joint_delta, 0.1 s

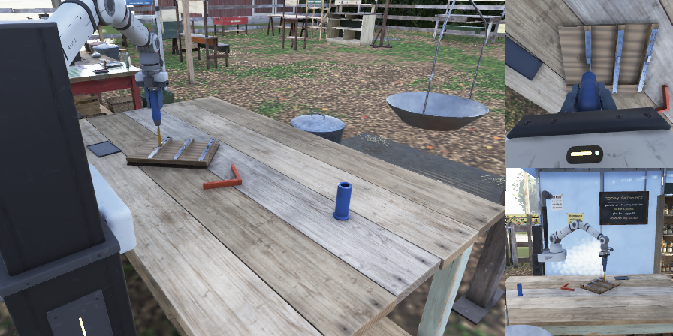R joints 42 60 57 0 63 -2, 588 -481 209, 1 0 -100, -65 -76 0, 32. Torso joints 585. Base. Camera -689 23 578, 72 -54 -44, -61 -80 0

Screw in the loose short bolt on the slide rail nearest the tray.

R500500498501503379468
